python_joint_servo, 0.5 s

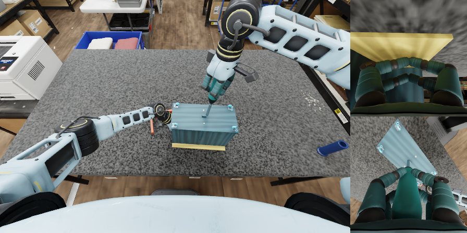R joints 92 41 -80 108 -86 100 113, 440 -131 1108, 1 0 -100, -70 71 -1, 7, tips 22 -11 128, 19 12 129, -19 6 127, -19 -9 128. L joints 50 14 -87 58 -77 41 18, 464 -60 777, -4 -66 -75, 100 -6 0, 0, tips 19 7 108, 19 -5 107, -19 -6 108, -19 6 108. Torso joints 773. Base. Head 0 58. Camera 124 -1 1458, 53 0 -85, 0 -100 0
right.servo_j([1.604, 0.719, -1.395, 1.887, -1.494, 1.748, 1.967])
right.gripper.move(0.007)
right.move_thumb(0.022, -0.011, 0.128)
right.move_index(0.019, 0.012, 0.129)
right.move_middle(-0.019, 0.006, 0.127)
right.move_ring(-0.019, -0.009, 0.128)
left.servo_j([0.870, 0.250, -1.517, 1.012, -1.337, 0.711, 0.313])
left.gripper.move(0.000)
left.move_thumb(0.019, 0.007, 0.108)
left.move_index(0.019, -0.005, 0.107)
left.move_middle(-0.019, -0.006, 0.108)
left.move_ring(-0.019, 0.006, 0.108)
torso.move(0.773)
base.move(0.000, 0.000, 0.000)
head.move(0.001, 1.013)

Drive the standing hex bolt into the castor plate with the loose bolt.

right.servo_j([1.594, 0.718, -1.402, 1.889, -1.504, 1.738, 1.968])
right.gripper.move(0.000)
right.move_thumb(0.019, 0.010, 0.117)
right.move_index(0.019, -0.021, 0.107)
right.move_middle(-0.019, -0.021, 0.107)
right.move_ring(-0.019, 0.021, 0.108)
left.servo_j([0.870, 0.248, -1.517, 1.009, -1.336, 0.712, 0.312])
left.move_thumb(0.019, 0.004, 0.106)
left.move_index(0.019, -0.001, 0.105)
left.move_middle(-0.019, -0.002, 0.105)
left.move_ring(-0.019, 0.002, 0.105)
